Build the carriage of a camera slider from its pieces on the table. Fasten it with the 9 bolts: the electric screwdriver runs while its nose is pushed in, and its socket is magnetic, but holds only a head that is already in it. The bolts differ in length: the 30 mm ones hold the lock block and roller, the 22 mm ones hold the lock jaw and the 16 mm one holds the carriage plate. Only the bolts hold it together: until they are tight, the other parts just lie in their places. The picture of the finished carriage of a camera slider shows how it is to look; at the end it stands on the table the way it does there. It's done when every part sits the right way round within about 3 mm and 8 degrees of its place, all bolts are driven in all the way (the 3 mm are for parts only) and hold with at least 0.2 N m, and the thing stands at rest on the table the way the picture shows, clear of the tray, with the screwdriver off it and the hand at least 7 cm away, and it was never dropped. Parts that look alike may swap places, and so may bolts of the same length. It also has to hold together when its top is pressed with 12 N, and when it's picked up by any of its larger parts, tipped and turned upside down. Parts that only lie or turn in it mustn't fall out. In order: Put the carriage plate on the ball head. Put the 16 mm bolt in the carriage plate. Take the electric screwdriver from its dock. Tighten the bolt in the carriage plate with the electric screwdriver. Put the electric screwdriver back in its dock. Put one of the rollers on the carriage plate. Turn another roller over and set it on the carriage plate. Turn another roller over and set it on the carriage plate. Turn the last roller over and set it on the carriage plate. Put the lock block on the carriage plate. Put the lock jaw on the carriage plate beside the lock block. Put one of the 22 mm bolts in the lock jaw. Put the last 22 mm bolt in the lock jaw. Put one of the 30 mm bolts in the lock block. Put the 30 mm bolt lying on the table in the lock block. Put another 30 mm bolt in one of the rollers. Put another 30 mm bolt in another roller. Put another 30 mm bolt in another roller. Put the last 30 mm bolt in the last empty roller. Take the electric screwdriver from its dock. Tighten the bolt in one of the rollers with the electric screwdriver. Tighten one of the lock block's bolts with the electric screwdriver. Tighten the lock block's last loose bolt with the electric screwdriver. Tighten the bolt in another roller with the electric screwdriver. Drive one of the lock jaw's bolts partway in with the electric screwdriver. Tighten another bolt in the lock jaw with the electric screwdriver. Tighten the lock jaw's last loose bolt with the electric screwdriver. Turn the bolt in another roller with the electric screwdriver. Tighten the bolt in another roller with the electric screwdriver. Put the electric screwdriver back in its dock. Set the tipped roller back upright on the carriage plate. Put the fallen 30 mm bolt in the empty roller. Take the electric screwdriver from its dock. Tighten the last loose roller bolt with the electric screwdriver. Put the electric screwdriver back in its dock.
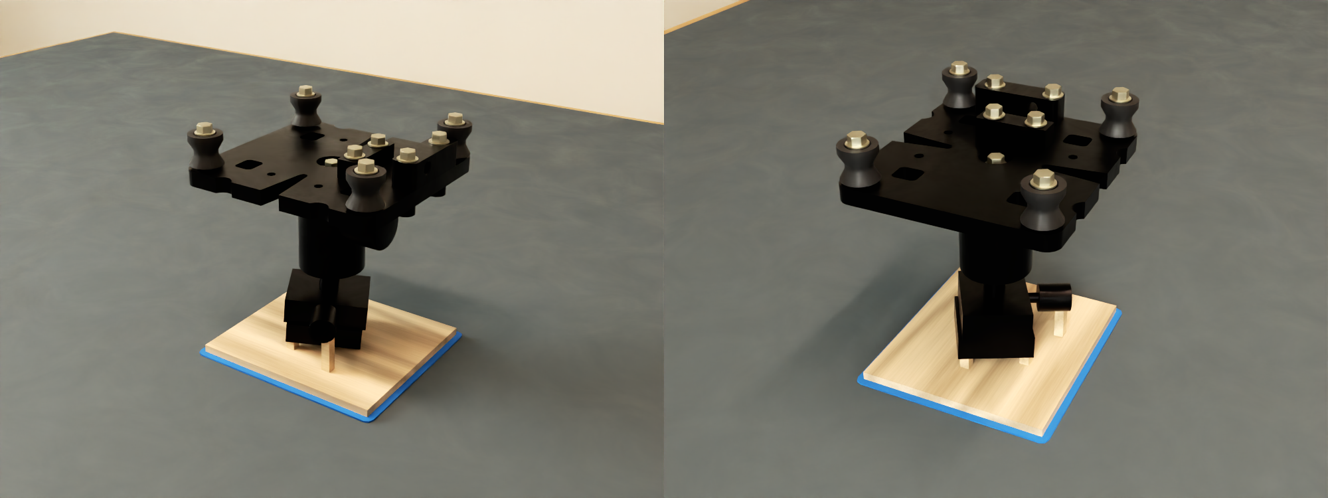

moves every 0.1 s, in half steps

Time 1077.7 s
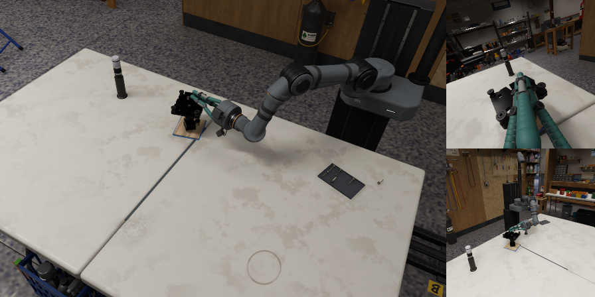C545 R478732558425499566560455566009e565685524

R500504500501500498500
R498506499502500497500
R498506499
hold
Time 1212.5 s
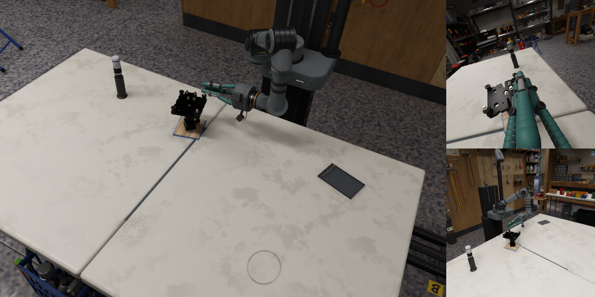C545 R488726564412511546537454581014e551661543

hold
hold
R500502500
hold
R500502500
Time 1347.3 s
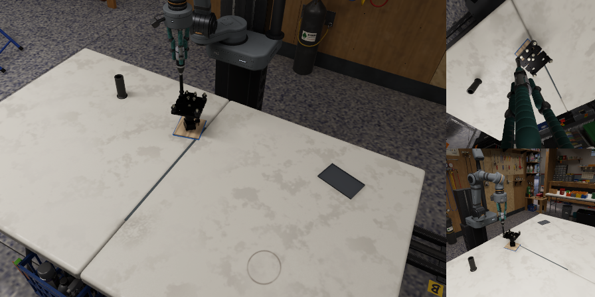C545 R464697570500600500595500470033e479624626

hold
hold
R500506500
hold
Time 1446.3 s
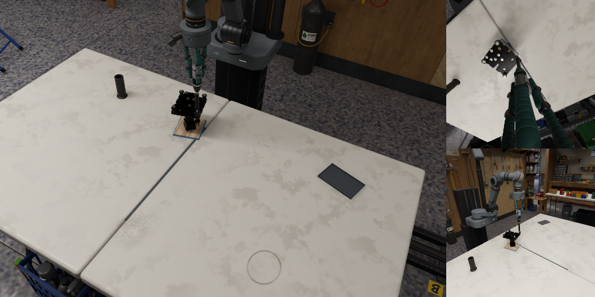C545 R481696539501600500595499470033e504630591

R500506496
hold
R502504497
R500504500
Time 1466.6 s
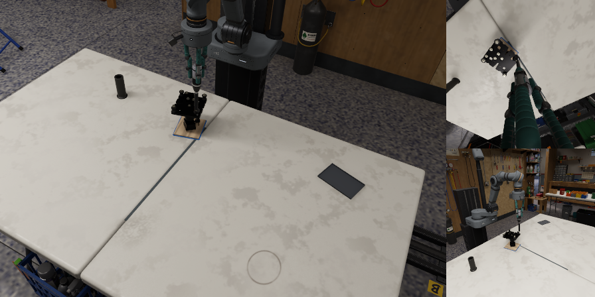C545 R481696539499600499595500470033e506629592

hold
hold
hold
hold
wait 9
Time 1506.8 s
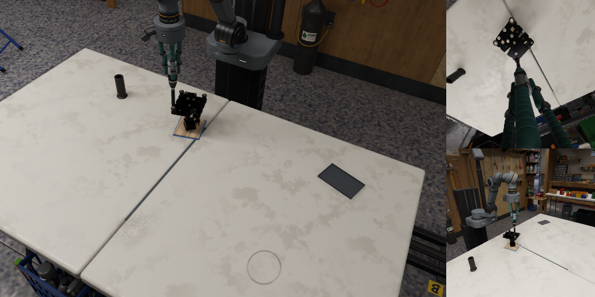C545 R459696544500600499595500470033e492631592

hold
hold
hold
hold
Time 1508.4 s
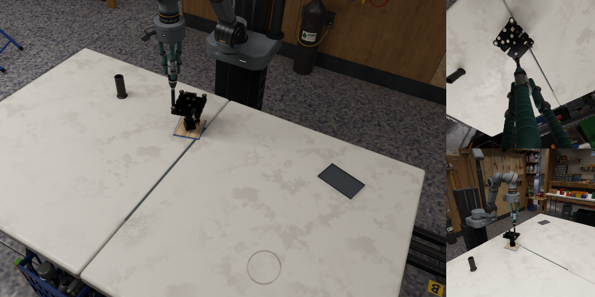C545 R459696544500600499595500470033e492631592

hold
hold
hold
hold
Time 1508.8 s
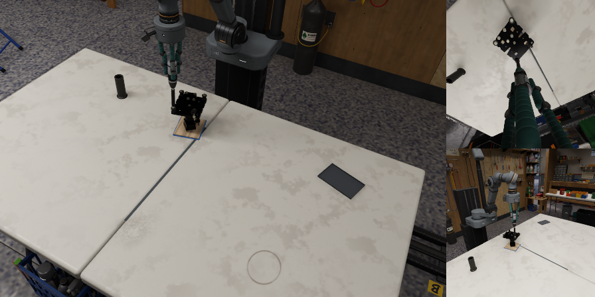C545 R459696544500600499595500470033e492631592

hold
hold
hold
hold
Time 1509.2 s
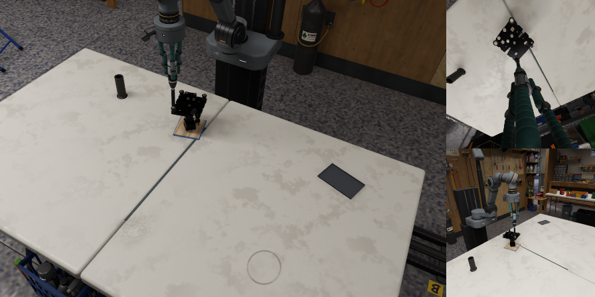C545 R459696544500600499595500470033e492631592

hold
hold
hold
hold
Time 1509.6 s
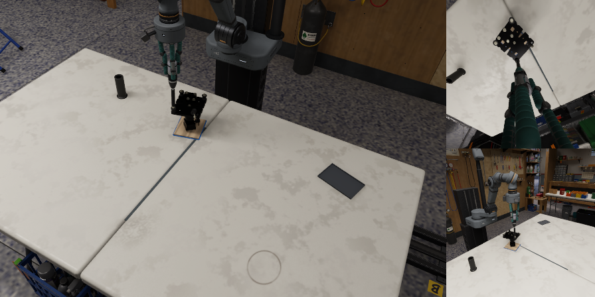C545 R459696544500600499595500470033e492631592

hold
hold
hold
hold
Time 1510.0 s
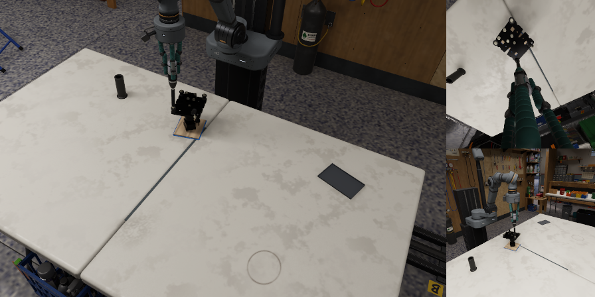C545 R459696544500600499595500470033e492631592

hold
hold
hold
hold
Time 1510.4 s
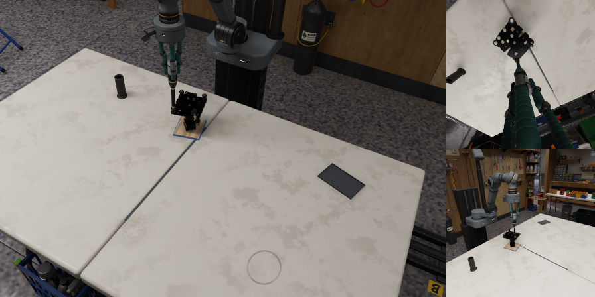C545 R459696544500600499595500470033e492631592

hold
R501506503
R501508506
hold
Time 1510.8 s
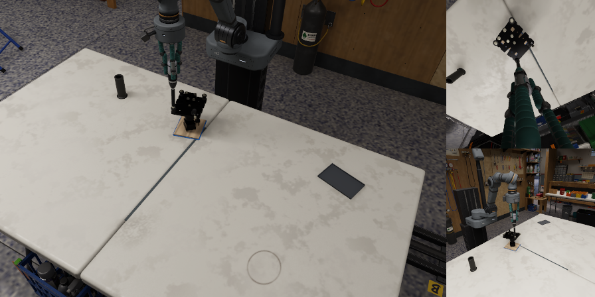C545 R459696544500600499595500470033e492631592

R501506506
hold
hold
hold
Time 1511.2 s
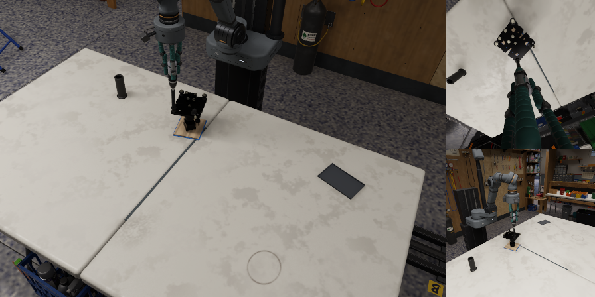C545 R459696544500600500595500470033e492631592

hold
hold
hold
hold
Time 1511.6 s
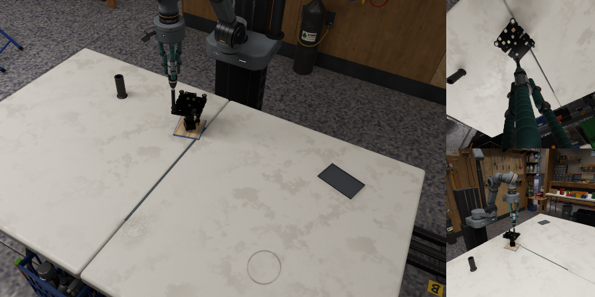C545 R459696544500600500595500470033e492631592

hold
hold
hold
hold
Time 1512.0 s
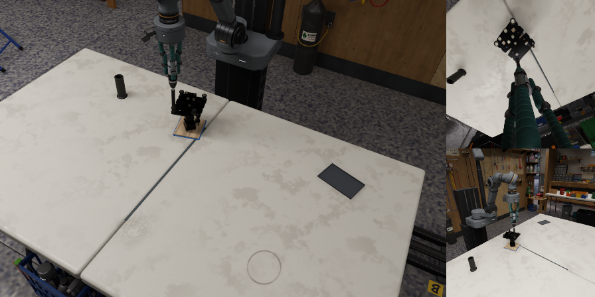C545 R459696544500600500595500470033e493631592

hold
hold
hold
hold
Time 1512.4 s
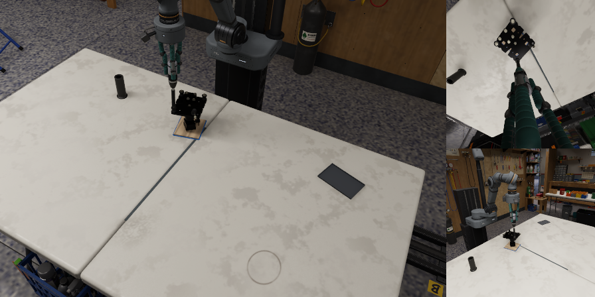C545 R459696544500600500595500470033e493631592

hold
hold
hold
hold
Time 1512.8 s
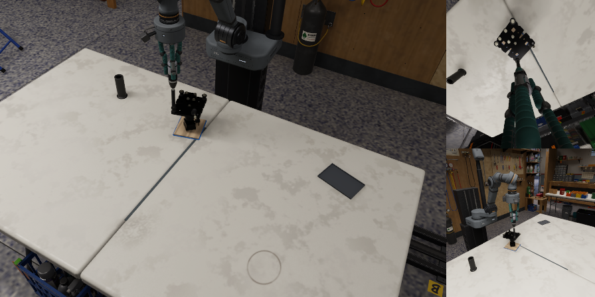C545 R459696544500600500595500470033e493631592

hold
hold
hold
hold
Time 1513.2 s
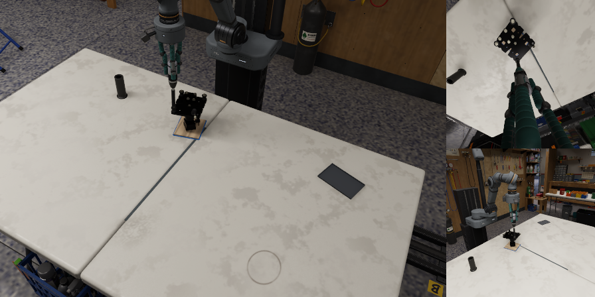C545 R459696544500600500595500470033e493631592

hold
hold
hold
hold
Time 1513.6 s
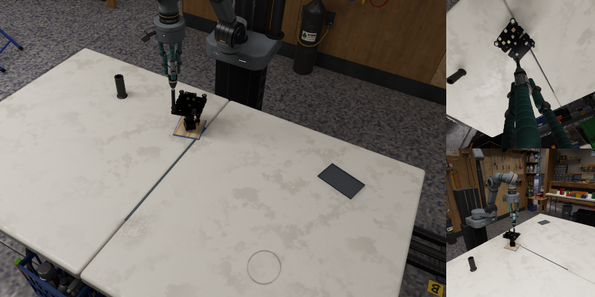C545 R459696544500600500595500470033e493631592

hold
hold
hold
hold
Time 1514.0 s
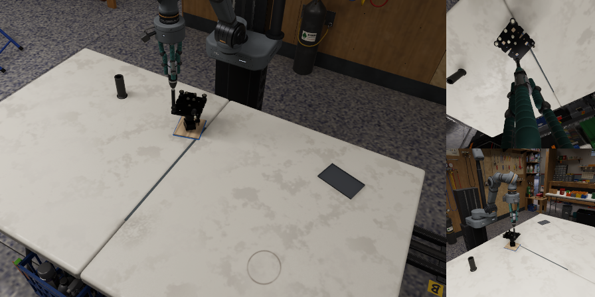C545 R459696544500600500595500470033e493631592

hold
hold
hold
hold
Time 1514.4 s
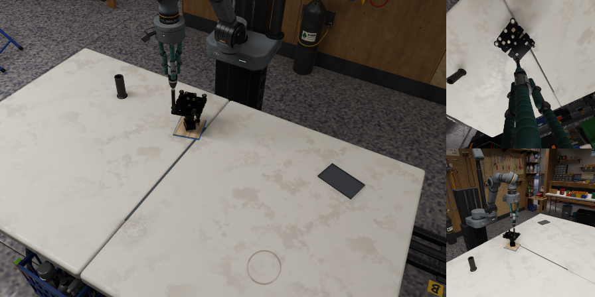C545 R459696544500600500595500470033e493631592

hold
hold
hold
hold
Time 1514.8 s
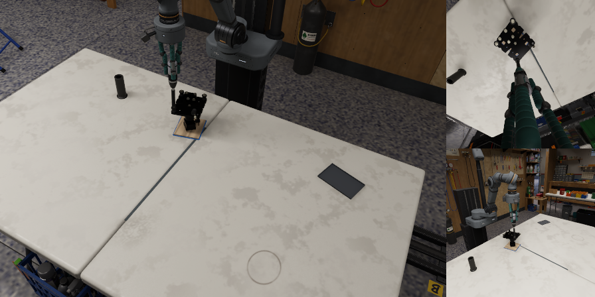C545 R459696544500600500595500470033e493631592

hold
hold
hold
hold
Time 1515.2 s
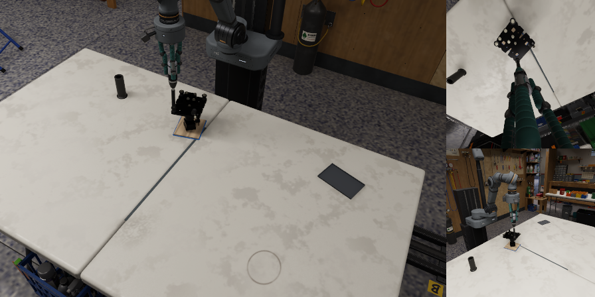C545 R459696544500600500595500470033e493631592

hold
hold
hold
hold
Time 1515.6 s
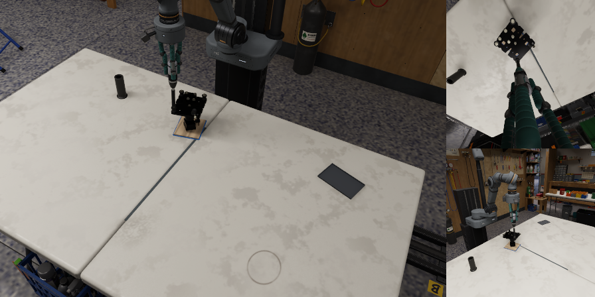C545 R459696544500600500595500470033e493631592

hold
hold
hold
hold
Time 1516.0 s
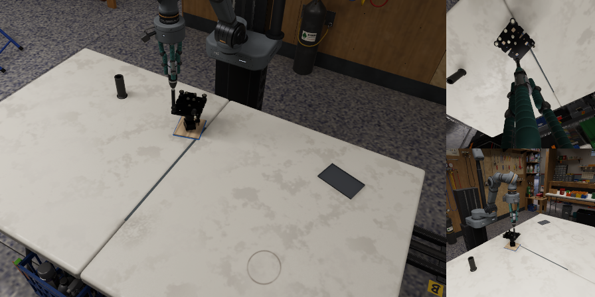C545 R459696544500600500595500470033e493631592

hold
hold
hold
hold
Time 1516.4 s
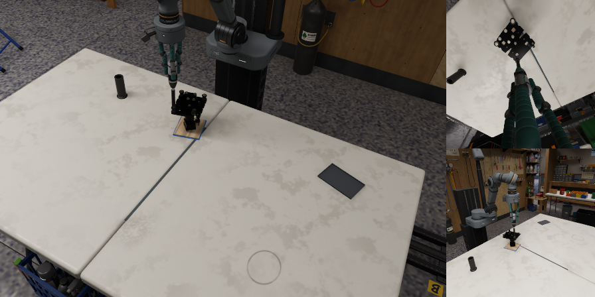C545 R459696544500600500595500470033e493631592

hold
hold
hold
hold
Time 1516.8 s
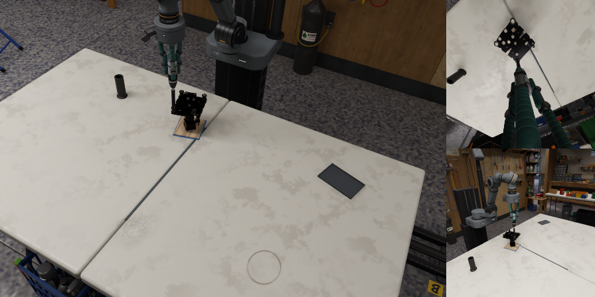C545 R459696544500600500595500470033e493631592

hold
hold
hold
hold
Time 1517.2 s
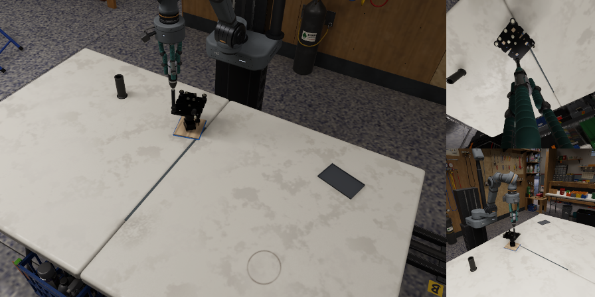C545 R459696544500600500595500470033e493631592

hold
hold
hold
hold
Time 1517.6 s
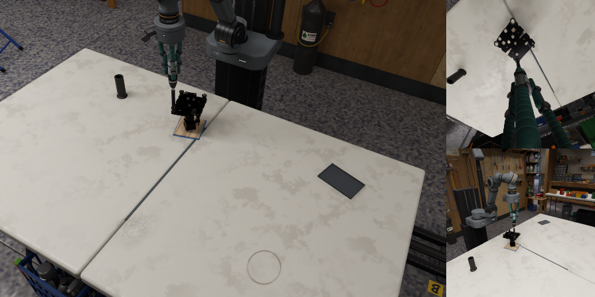C545 R459696544500600500595500470033e493631592

hold
hold
hold
hold
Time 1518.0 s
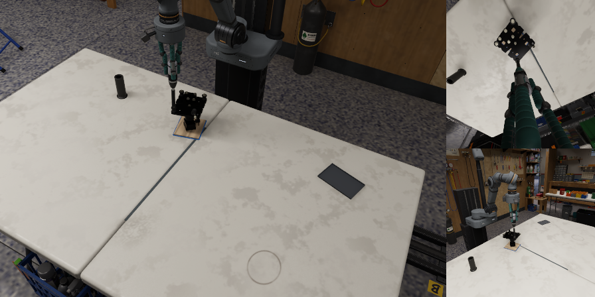C545 R459696544500600500595500470033e493631592

hold
hold
hold
hold
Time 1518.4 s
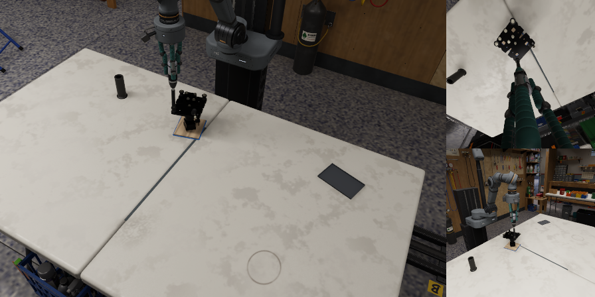C545 R459696544500600500595500470033e493631592

hold
hold
hold
hold
hold
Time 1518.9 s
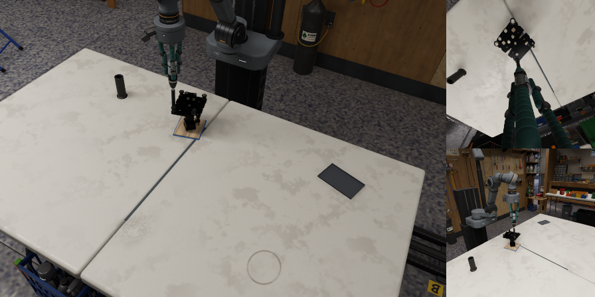C545 R459696544500600500595500470033e493631592

hold
hold
R500504500
R499506497
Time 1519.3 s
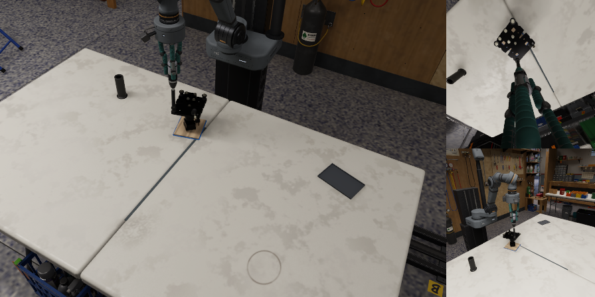C545 R459696544500600500595500470033e492631592

hold
R501506498
hold
hold
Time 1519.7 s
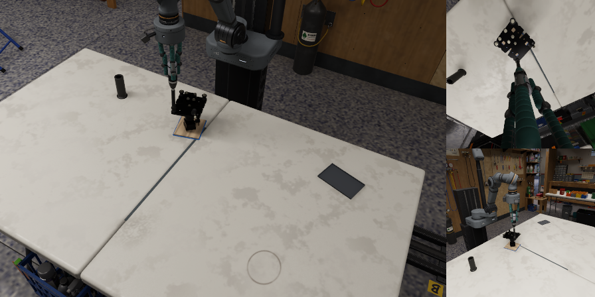C545 R459697544500600500595500470033e492631591

R500506500
hold
hold
R498504499
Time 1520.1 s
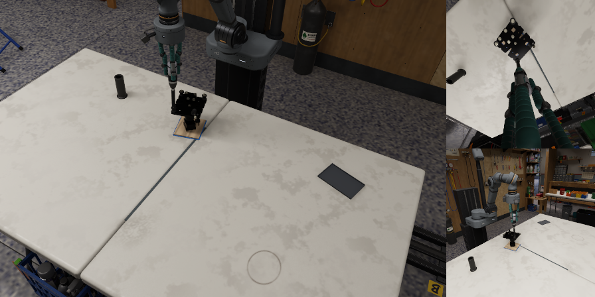C545 R459697544500600500595500470033e492631592

R499506497
hold
R501506498
hold
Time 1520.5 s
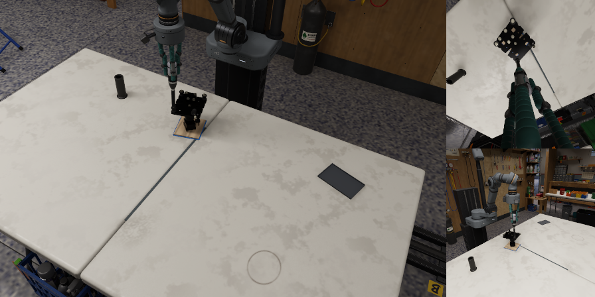C545 R459697544500600500595500470033e492631591

hold
hold
R500506500
hold
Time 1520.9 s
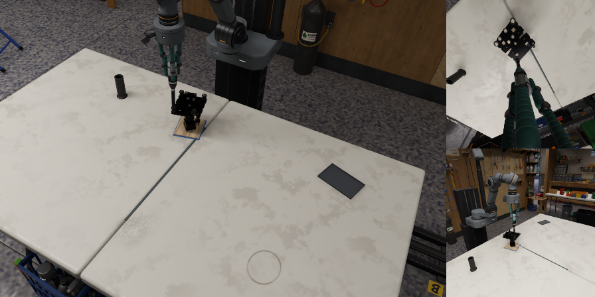C545 R459697544500600500595500470033e492631591

hold
hold
R501506498
hold
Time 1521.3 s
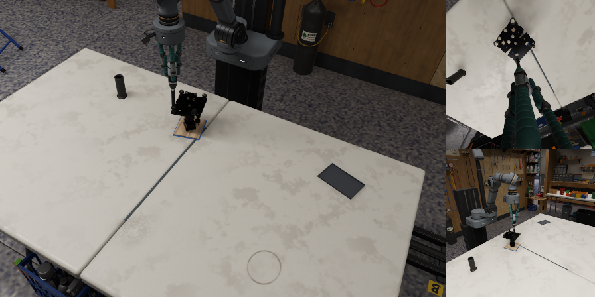C545 R459698544500600500595500470033e492631592

hold
R501506498
hold
hold
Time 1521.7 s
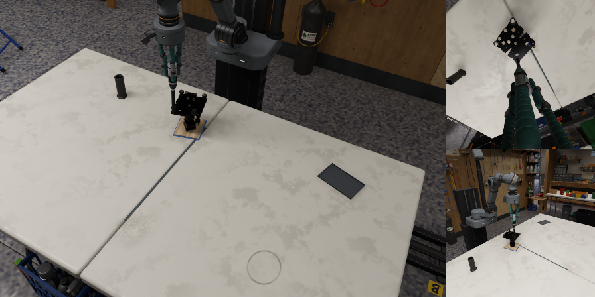C545 R459698544500600500595500470033e492631591

hold
R500506500
hold
hold
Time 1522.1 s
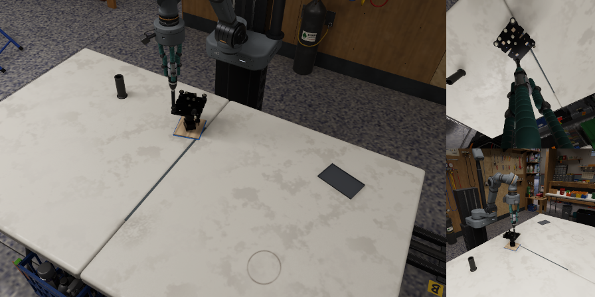C545 R459698544500600500595500470033e492631591

hold
R501506498
hold
hold
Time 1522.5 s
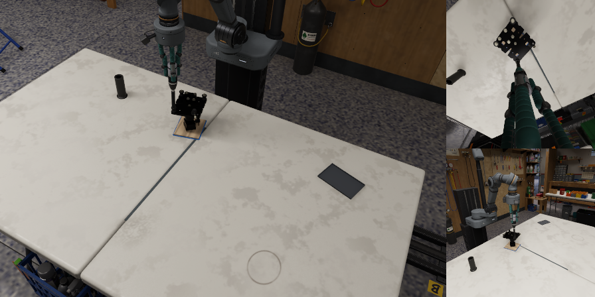C545 R459698544500600500595500470032e492631591

R500506500
hold
hold
R501506498
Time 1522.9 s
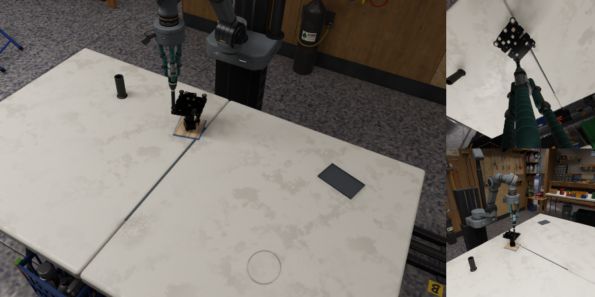C545 R459698544500600500595500470033e492631592

hold
hold
R500506500
hold
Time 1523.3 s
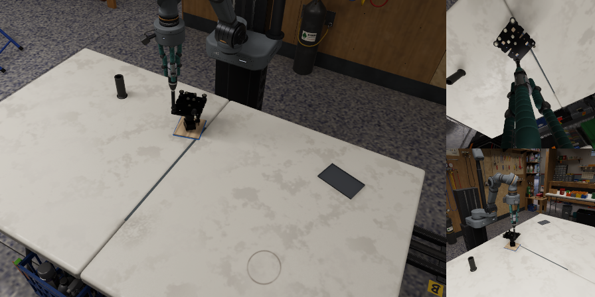C545 R459698544500600500595500470033e493631591

hold
hold
hold
hold
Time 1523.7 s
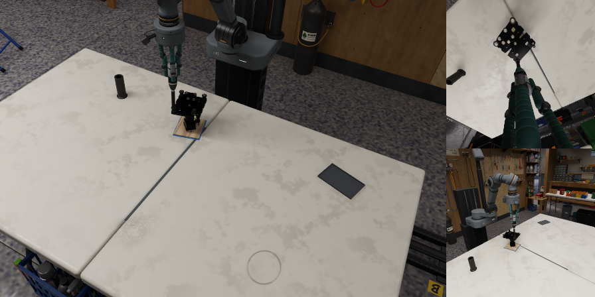C545 R459698544500600500595500470033e493631592

hold
hold
hold
hold
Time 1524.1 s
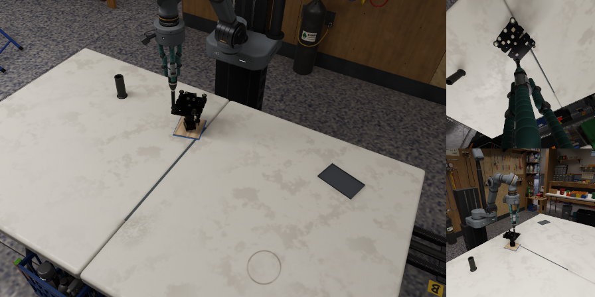C545 R459698544500600500595500470033e493631592

hold
hold
hold
hold
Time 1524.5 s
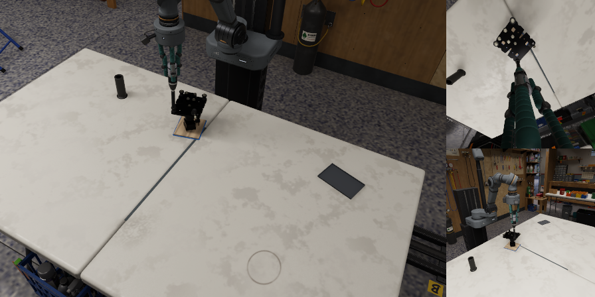C545 R459698544500600500595500470033e493631592

hold
hold
hold
hold
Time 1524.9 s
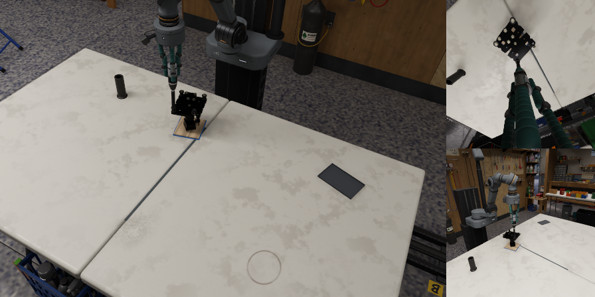C545 R459698544500600500595500470033e493631592

hold
hold
hold
hold
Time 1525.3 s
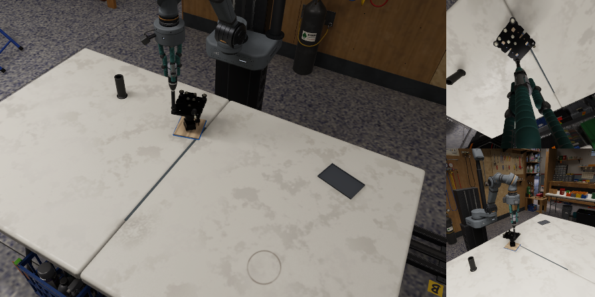C545 R459698544500600500595500470033e493631592

hold
hold
hold
hold
